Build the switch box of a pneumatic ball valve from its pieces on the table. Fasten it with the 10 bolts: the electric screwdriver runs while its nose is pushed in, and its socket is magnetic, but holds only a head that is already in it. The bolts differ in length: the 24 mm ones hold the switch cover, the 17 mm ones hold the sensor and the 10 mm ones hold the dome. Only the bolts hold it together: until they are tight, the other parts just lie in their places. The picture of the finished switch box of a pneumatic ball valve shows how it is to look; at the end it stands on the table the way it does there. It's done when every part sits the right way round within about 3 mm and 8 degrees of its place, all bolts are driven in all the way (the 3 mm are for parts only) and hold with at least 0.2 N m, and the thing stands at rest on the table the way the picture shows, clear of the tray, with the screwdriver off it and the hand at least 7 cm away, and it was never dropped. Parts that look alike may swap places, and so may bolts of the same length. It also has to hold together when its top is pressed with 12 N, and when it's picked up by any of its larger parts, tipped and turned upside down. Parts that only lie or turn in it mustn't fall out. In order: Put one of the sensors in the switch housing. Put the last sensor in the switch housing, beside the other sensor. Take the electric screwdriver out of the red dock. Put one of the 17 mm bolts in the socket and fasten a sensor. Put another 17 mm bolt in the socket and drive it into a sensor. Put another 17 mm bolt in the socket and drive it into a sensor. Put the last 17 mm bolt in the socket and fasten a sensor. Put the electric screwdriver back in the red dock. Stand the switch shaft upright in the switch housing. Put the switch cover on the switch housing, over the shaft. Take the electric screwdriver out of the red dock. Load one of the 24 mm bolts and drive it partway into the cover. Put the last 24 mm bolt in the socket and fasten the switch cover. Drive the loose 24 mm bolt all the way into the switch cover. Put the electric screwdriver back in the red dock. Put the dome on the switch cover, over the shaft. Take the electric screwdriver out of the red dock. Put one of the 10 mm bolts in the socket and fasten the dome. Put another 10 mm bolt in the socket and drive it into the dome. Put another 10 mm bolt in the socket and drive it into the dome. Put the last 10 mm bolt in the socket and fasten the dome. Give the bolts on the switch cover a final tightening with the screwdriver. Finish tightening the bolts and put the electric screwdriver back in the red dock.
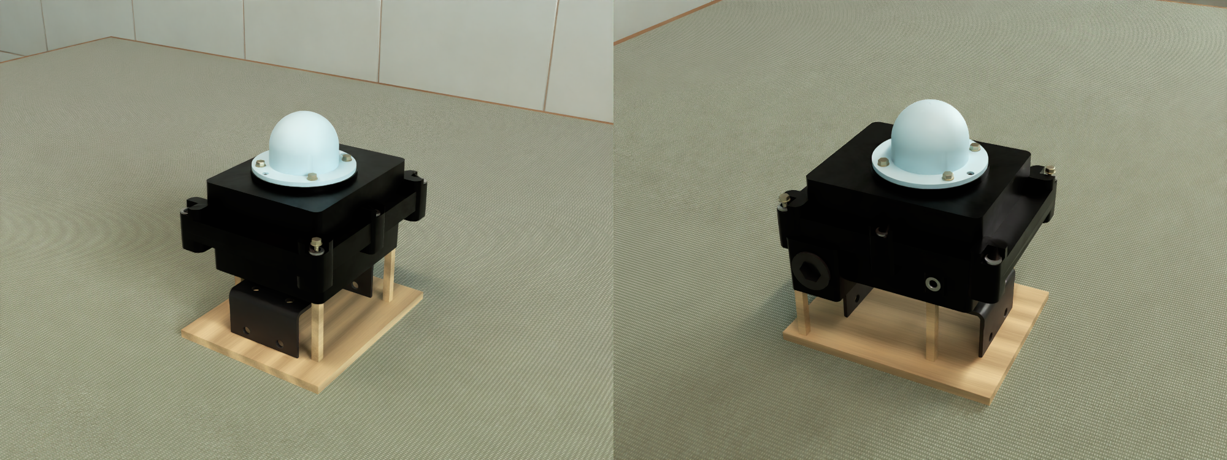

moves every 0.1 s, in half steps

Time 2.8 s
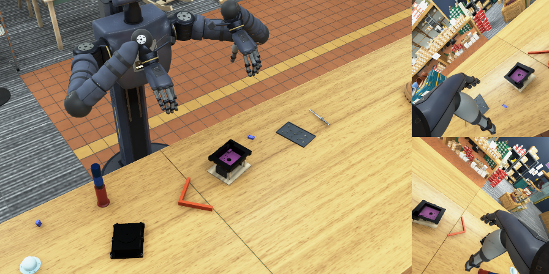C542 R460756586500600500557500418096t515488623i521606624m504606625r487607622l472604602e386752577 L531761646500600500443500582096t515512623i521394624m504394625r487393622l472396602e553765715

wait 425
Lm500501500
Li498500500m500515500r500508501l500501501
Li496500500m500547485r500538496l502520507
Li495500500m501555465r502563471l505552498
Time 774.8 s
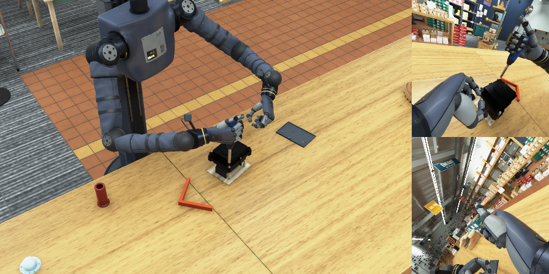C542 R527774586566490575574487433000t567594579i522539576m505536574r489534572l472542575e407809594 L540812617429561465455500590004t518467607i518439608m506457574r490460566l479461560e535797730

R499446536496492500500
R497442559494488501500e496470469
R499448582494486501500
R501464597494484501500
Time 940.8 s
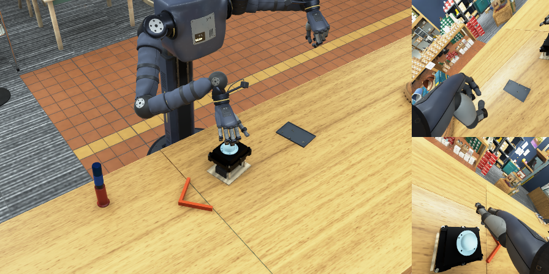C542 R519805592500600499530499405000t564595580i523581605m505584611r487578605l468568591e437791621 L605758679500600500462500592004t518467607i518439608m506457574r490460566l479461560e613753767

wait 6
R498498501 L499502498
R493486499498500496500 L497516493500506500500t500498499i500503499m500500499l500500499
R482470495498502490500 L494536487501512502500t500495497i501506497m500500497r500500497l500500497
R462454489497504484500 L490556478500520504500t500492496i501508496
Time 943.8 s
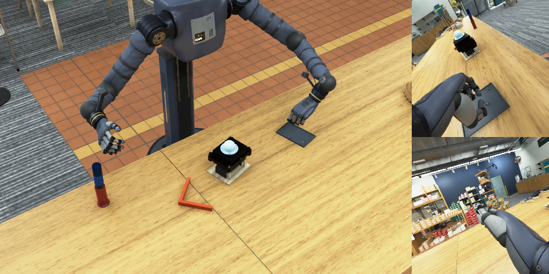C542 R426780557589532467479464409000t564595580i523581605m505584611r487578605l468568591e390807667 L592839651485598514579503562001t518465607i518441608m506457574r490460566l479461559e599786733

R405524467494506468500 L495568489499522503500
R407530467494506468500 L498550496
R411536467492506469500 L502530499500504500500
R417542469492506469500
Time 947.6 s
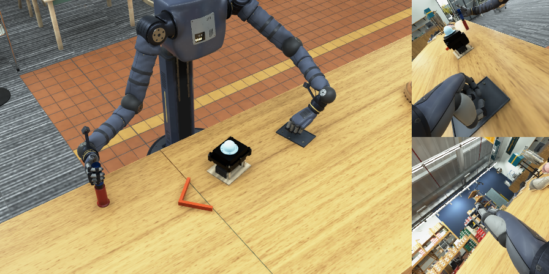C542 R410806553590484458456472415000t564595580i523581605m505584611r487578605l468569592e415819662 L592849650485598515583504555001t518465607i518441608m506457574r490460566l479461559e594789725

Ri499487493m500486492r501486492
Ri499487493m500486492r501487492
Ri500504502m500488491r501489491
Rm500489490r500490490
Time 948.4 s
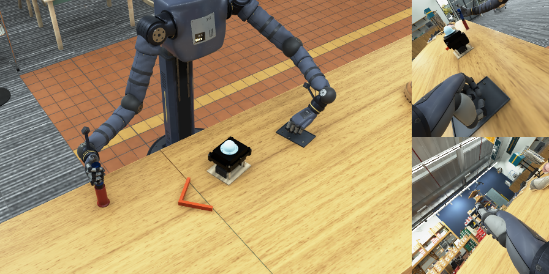C542 R410806552590484459456472415000t564595580i523576602m505560594r488558592l469567589e415819661 L592849650485598515583504555001t518465607i518441608m506457574r490460566l479461559e594789725

Rt496502499i500494497m500497497l501495497
Rt495503499i500493496m500497496r501497496
Rt495503499i500493496m500496495r501497496l500495497
Rt495502499i500494496r500497496
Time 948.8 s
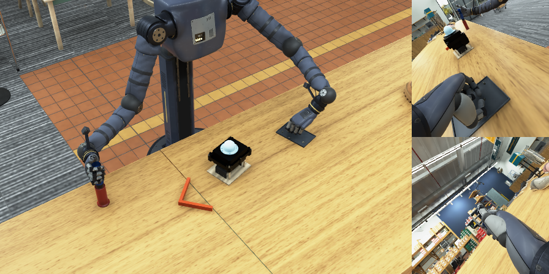C542 R410806552590484459456471415000t559598579i523569597m505558592r488555590l469563588e415819661 L592849650485598515583504555001t518465607i518441608m506457574r490460566l479461559e594789725

Ri499495496m500497496
Rt497501499m500497496r500498496
Ri500496497m500497496r500498496l501498498
Ri500496497m500497496r500498497
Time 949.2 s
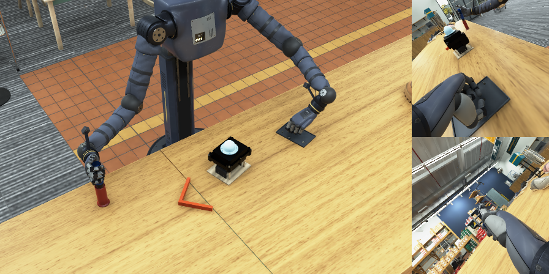C542 R410805552590484459456471415000t555600578i522565595m505554590r488553588l469561587e415819661 L592849650485598515583504555001t518465607i518441608m506457574r490460566l479461559e594789725

R496496502504502500500t499500500m500497496r500498497
R497484499507502501500i500496497r500498497l500498499
R496476497509502500500m500498496r500498497
R496468495509502500500i500497497m500498496r500498497l500498499
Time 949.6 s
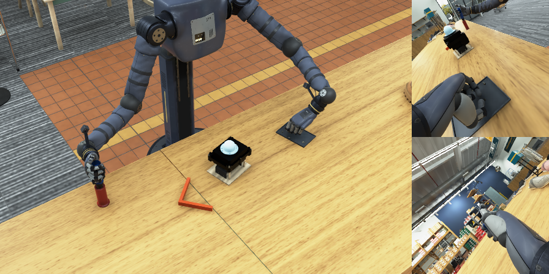C542 R410803551590484458456476414000t554600578i523561593m505551588r488550586l470559586e414819662 L592849650485598515583504555001t518465607i518441608m506457574r490460566l479461559e594789725

R498462492512502501500i500497497m500498496r500498497
R501456484515502499500i500497497m500498496r500498497l500498499
R502452481517502499500i500497497m500498496r500498497
R501448484515502499500i500497497m500498496r500498497l500498499
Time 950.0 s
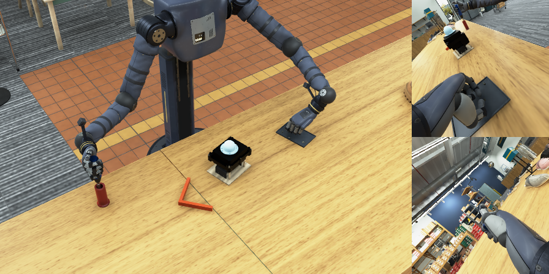C542 R410795548589488456454485412000t554600578i522558592m505548586r488547584l470557585e408817663 L592849650485598515583504555001t518465607i518441608m506457574r490460566l479461559e594789725

R501440493510502502500i500497496m500498496r500498497
R501434502i500497496m500498496r500498497l501498499
R500442504i500497496m500498495r500498496l501498499
R501458502i499497496
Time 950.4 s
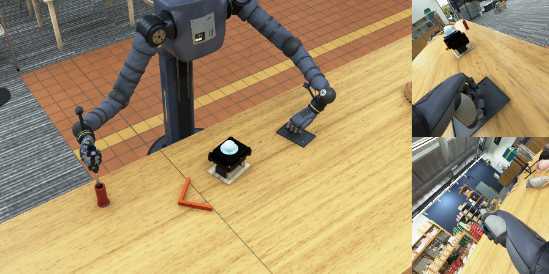C542 R410782547589490455454489412000t554600578i523554590m505544583r489544582l470556585e401813664 L592849650485598515583504555001t518465607i518441608m506457574r490460566l479461559e594789725

R500476500m500499495r500499496l500498499
Ri499498496m500499495r500499496
Ri500498496m500499495r500499496l500498499
Ri500498496m500499495r500499496l500498499
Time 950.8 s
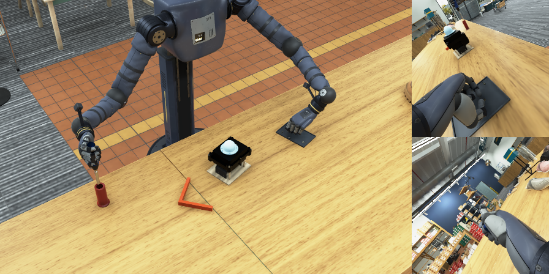C542 R410779547589490455454489412000t554600578i522551587m505542580r489541579l470554584e400813663 L592849650485598515583504555001t518465607i518441608m506457574r490460566l479461559e594789725

Ri500498496m500499495r500499496l500498499
Ri500498496m500499495r500499496l500499499
Rt503499501i500498496r500499496l501499498
Rt506498501i500498496m500499495r500499496l501499498
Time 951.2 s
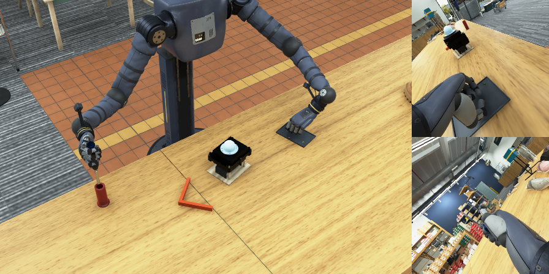C542 R410779547589490455454489412000t555599578i522549585m505539578r489539577l470552582e400813663 L592849650485598515583504555001t518465607i518441608m506457574r490460566l479461559e594789725

Rt508497502i500498496
Rt507497501i500498496m500499495r500499496l500499498
Ri500498496l500499498
Rm500499495r500499496
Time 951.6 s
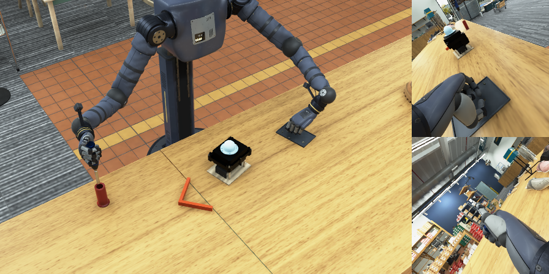C542 R410779547589490455454489412000t564596579i522547583m505538576r489537575l471551580e400813663 L592849650485598515583504555001t518465607i518441608m506457574r490460566l479461559e594789725

Ri500498496l500499498
Rm500500495r500499496
Ri500498496m500500495l500499498
Rm500500495r500499496
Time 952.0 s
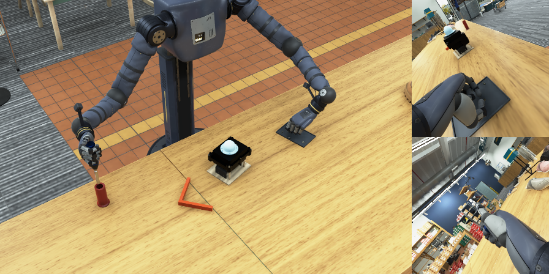C542 R410779547589490455454489412000t565595579i522545582m505536575r489536574l471550579e400813663 L592849650485598515583504555001t518465607i518441608m506457574r490460566l479461559e594789725

Ri500498496m500500495l500499498
Rm500500495
Ri500498496m500500495r500500496l500499498
Ri500499495m500500495
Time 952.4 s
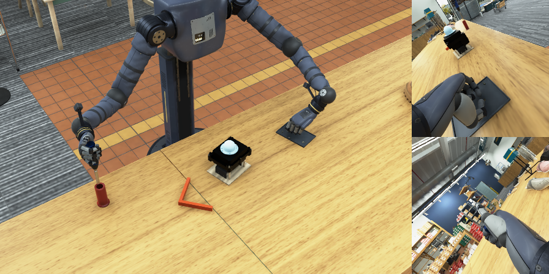C542 R410779547589490455454489412000t565595579i521544582m505535574r489535573l471549579e400813663 L592849650485598515583504555001t518465607i518441608m506457574r490460566l479461559e594789725

Ri500499495r500500496l500499498
Ri500499495m500500495
Rr500500496
Rm500500495l500499498
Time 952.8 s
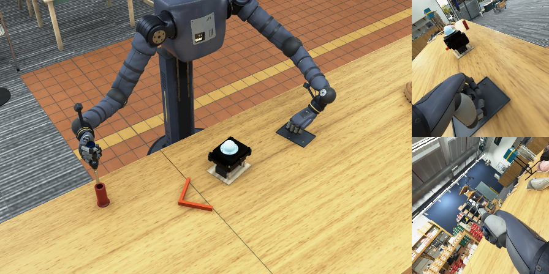C542 R410779547589490455454489412000t565595579i521544581m505535573r489535573l471548578e400813663 L592849650485598515583504555001t518465607i518441608m506457574r490460566l479461559e594789725

Ri500499495r500500496
Rm500500495 L503506501
Rr500500496l500499498 L504514500499500498500
Ri500499495m500500495 L504516500
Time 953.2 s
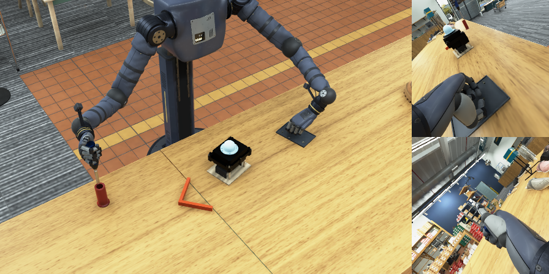C542 R410779547589490455454489412000t565595579i521543581m505535573r489534572l471548578e400813663 L592850650486598515583504555001t518465607i518441608m506457574r490460566l479461559e594789725

L503516501
Rr500500496l500499498 L500510500
Rm500500494 L500506500
Ri500499495 Lt499501501
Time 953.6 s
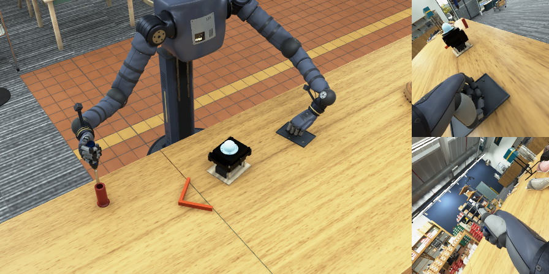C542 R410779547589490455454489412000t565595579i521543581m505534572r489534572l471547578e400813663 L593852650486598515583504555000t518464606i518441608m506457574r490460566l479461559e593789724

Rr500500496 Lt499498501i500502500
Rl500499498 Lt499498500i500502499r500500499
Lt499497499i500503498m500500497r500500497l500500498
Rr500500496
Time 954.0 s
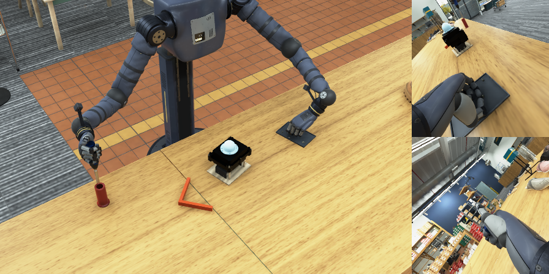C542 R410779547589490455454489412000t565595579i521543580m505534572r489534571l471547578e400813663 L593852650486598515583504555000t518462605i519444607m506457572r490460564l479461558e593789724

Ri500499495l500499498 L498504501m500500497r500500497l500500497
Li500501500m500500497r500500497
L501500502m500500497r500500497l501499498
Rr500500496 Lt500500501m500500497r500499498l500499498
Lt500499501i500501500r500499498l500499498
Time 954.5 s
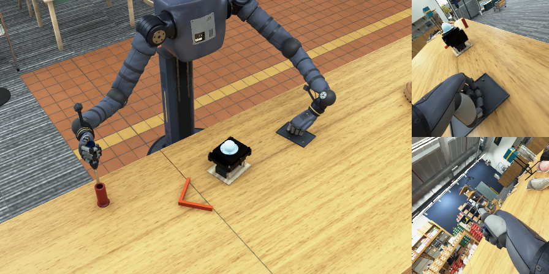C542 R410779547589490455454489412000t565595579i521542580m505534572r489533571l471546578e400813663 L593852650486598515583504555000t518461604i519445606m507457568r490460561l479460555e593789724

Rl500499498 L500500500m500499498
Li500501500r499499499
Lt500499500i500501500
hold
